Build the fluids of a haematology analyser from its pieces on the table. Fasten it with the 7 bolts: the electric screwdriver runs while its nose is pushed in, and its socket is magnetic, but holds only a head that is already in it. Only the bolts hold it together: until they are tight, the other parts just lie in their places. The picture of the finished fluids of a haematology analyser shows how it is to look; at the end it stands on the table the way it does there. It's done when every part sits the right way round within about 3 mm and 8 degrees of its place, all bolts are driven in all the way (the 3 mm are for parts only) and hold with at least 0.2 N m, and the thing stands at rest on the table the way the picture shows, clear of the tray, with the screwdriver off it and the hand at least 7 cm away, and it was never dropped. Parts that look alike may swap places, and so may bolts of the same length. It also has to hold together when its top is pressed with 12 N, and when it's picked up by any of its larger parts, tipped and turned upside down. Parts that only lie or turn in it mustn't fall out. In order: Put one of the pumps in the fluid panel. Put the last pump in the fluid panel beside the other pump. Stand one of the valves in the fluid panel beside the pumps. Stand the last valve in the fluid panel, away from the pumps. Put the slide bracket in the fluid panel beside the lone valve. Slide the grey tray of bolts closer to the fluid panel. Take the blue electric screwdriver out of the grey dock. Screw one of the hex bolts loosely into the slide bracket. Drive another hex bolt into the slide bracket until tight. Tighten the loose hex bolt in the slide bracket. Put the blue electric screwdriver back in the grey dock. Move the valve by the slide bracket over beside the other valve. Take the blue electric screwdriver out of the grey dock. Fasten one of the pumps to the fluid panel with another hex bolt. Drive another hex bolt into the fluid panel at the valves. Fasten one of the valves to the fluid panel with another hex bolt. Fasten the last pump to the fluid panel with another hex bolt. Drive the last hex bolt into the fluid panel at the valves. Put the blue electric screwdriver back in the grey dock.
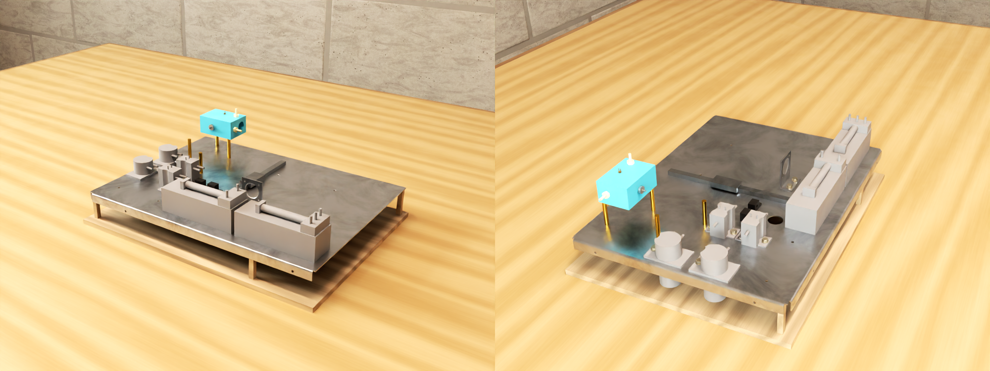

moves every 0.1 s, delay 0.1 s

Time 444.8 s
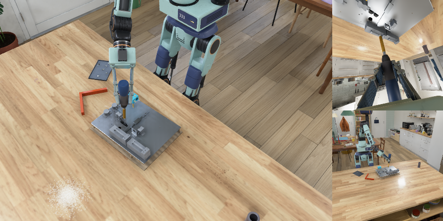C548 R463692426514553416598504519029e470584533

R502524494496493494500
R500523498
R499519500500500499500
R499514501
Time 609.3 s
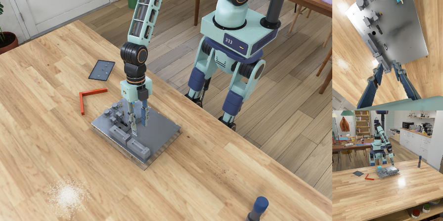C548 R477713417500596474580515558033e507587493

R539496470491507497500
R539496470490507497503
R540496471490507497500
R538497472490507497505
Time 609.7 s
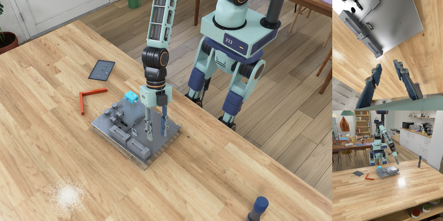C548 R496711402500591458587520544042e515583488

R538498472490507496500
R540499471490507495504
R540499472490507496500
R540499471490507496503
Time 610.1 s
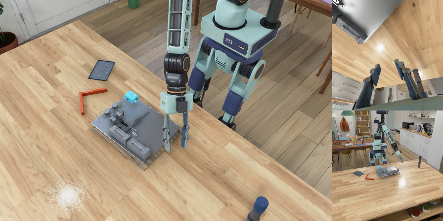C548 R513710390500584446593520531051e521583482

R539499471490506495500
R538499469490506495504
R538500470490506495500
R540501470490506495500
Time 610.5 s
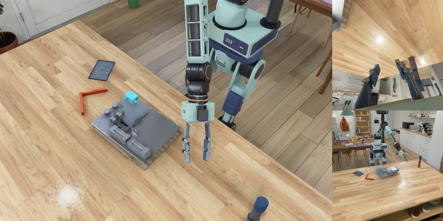C548 R530709377500575434597517519056e527586473

R540502470490505495500e509518479
R540503471490505494500
R540504471490505494500
R540504472490505494505
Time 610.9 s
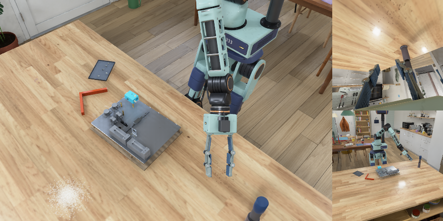C548 R548711364499565424599511508056e532595464

R539503472490505494500
R534503476491504495496
R529504480492503495500
R521504486494502496500
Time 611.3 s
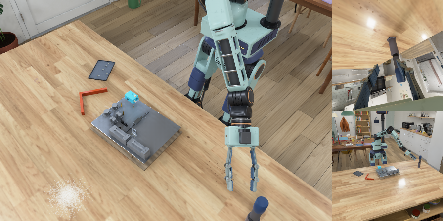C548 R564712353499554416600503500057e538605455

R513502491
R508501495498500499500
hold
R500500500
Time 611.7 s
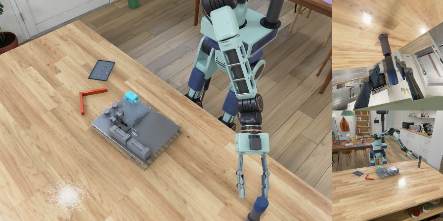C548 R569713349499550413600500498058e539609453

hold
hold
hold
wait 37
R500502498
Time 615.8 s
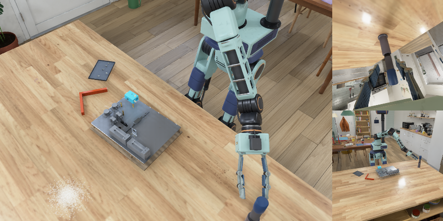C548 R569713349499550413600500499057e539609454

R500503495
R501506490e500511496
R502509484
R502511481
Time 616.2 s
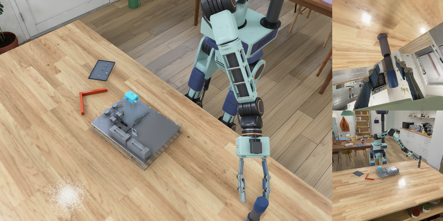C548 R569716345499550413600500498057e540613452

R502511481500500500489
R501509483
R500508488500500500486
R500505492
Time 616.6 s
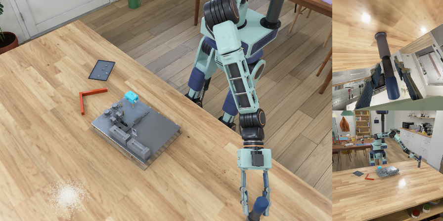C548 R570720337499550413600500498045e543619449

R500503494
hold
R500501499
R500500500500500500460
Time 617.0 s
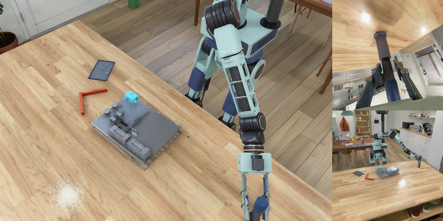C548 R570721336499550413600500499044e544621448

R500500500500500500460
R500500500500500500466
hold
hold
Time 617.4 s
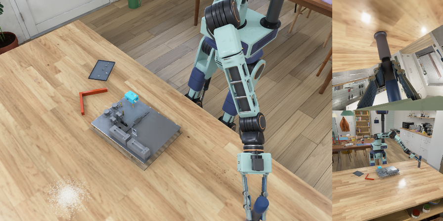C548 R570721336499550413600500498029e544621448

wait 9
R501500500
hold
hold
hold
R501498500
R501495501
R501487501
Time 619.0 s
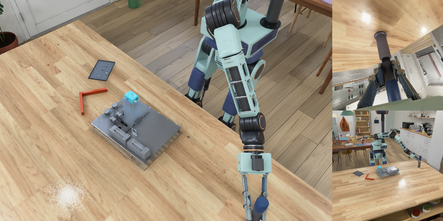C548 R570721336499550413600500498029e544620449

R500480500
R499473500
R498469500
R498466500
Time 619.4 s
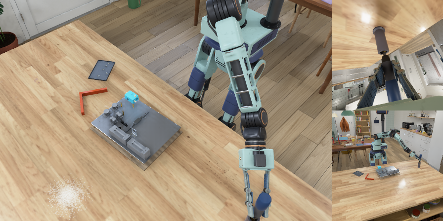C548 R570712336499550413600500499029e544611451

R499466500
R501470500
R501474499
R501481500
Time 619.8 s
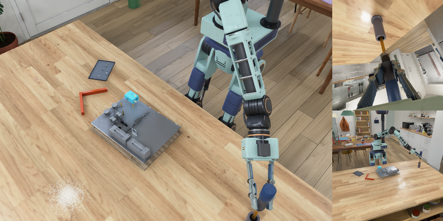C548 R570698336499550413600500499029e546601455

R500487500
R500493499
hold
hold
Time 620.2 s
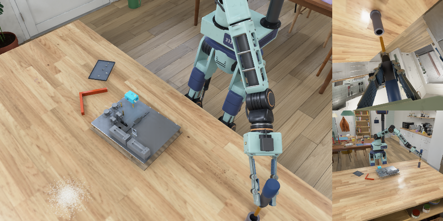C548 R570694336499550413600500499029e547598456

hold
hold
hold
R500499501
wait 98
R500498500
R500495500
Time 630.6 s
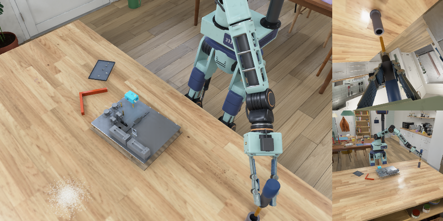C548 R570694336499550413600500499029e547598456

R501491500e497496503
R501486500
R501483500
R501485501
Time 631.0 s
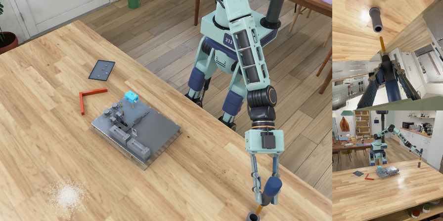C548 R570689336499550413600500499029e547595457

R500490501
R500495500
hold
hold
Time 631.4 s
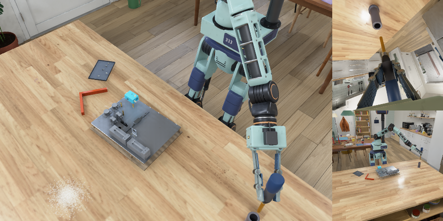C548 R570686336499550413600500499029e548593458

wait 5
B500497500
B500493500
B500488500
B500484500
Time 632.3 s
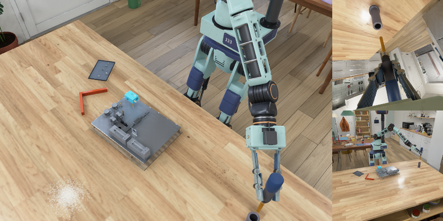C548 R570686336499550413600500499029e547593459

B500481500
B500477500
B500473500
B500471500
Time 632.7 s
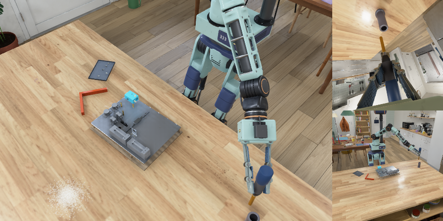C548 R563686343499550413600500499029e539593467

B500468500
B500466499
B500465499
B500463500
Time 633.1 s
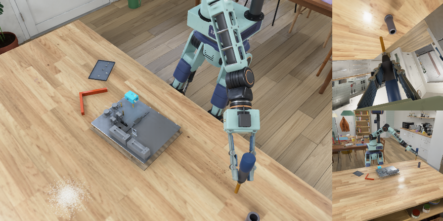C548 R552686354499550413600500498029e529593478

B500463500
B500463500
B500463500
B500464500
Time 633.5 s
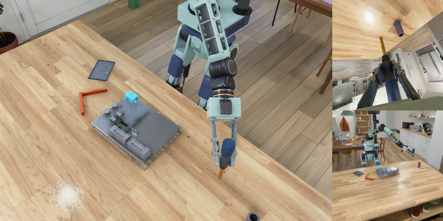C548 R541686365499550413600500499029e517593489

B500465500
B500466500
B500470500
B500473500
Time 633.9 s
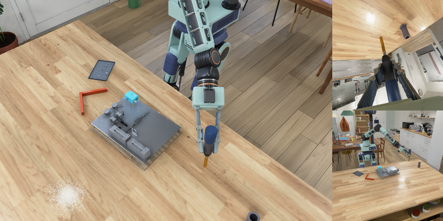C548 R530686376499550413600500499029e507593500

B500475500
B500478499
B500482499
B500486500
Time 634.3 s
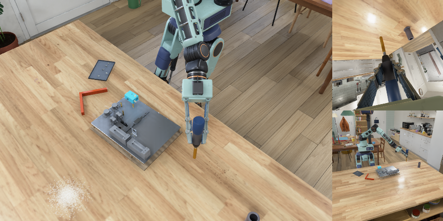C548 R523686384499550413600500498029e500593507

B500491501
B500495500
hold
hold
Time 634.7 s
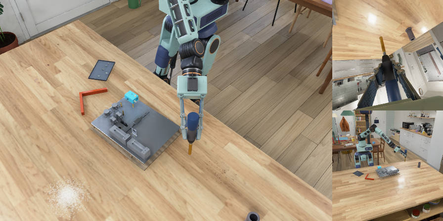C548 R520686386499550413600500498029e498593509

hold
hold
hold
hold
hold
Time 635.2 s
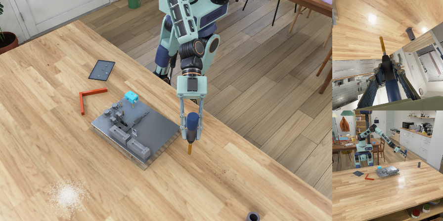C548 R520686386499550413600500498029e498593509

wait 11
R498497502501500500500
R496494505502501499500
R492489510505503498500
R487485515508504497500
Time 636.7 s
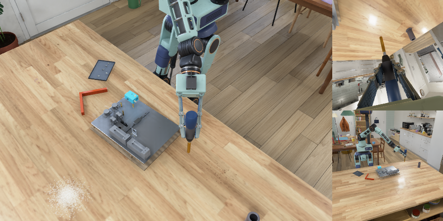C548 R518684388498554416600498496029e500589511

R481484521510505496500
R475487527512507495500
R473490528512508496500
R474490526511507496500
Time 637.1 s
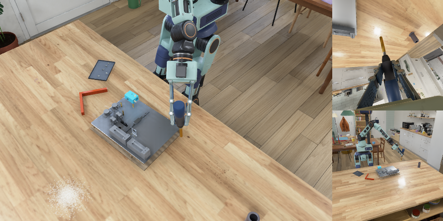C548 R508679399495567426599493487029e513577519

R474491527510507497500
R470494531510508497500e532492509
R467498535511508498500
R466501536511508498500
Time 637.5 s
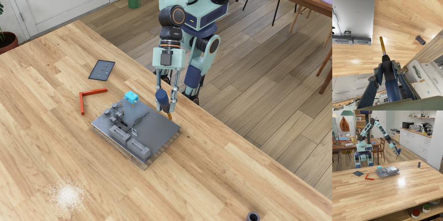C548 R496677412492578438597491476029e527573523

R466502537511508498500
R464503536511508498500
R464505536510508499500
R465507535510508499500
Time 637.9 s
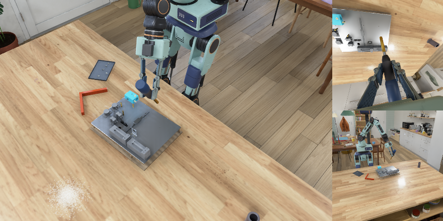C548 R481678427489587452593492463029e527571525

R467508535510508499500
R466508536510508500500e499504496
R466507536509508500500
R467508535509507500500
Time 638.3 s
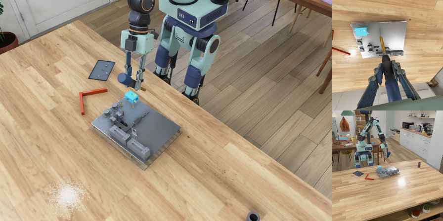C548 R467682442485593466588497452029e525572524

R466509535509507500500
R466510534509508501500e494508490
R466510534509508501500
R468512533508507501500
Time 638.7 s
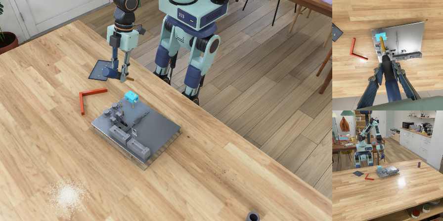C548 R451686457482597481582504442029e522575520

R468512533508507501500e491513488
R468512534508508502500
R469513532508508502500
R468514533509508502500
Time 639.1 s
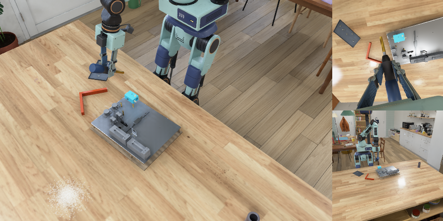C548 R437692472479598495574513434029e517581515

R469515531509508502500
R470516531508508503500
R471517532508508504500e489523485
R470518534509508504500
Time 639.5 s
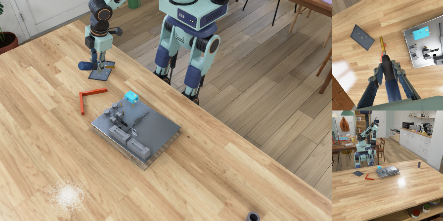C548 R424700486476596511565525428029e511590509

R470519532509508504500
R470519531509509505500
R471521530509509505500e486535485
R473524531510509505500
